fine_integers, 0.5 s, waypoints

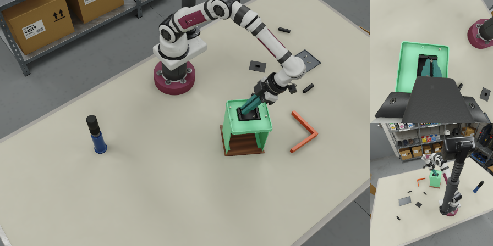R 381 20 959, -29 -42 -86, -85 53 3, 6. Camera 899 -643 2135, -43 33 -84, 61 79 0
38051,1965,95859,12910,-23077,3118,607

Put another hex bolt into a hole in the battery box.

38216,1849,95413,12914,-23077,3119,6
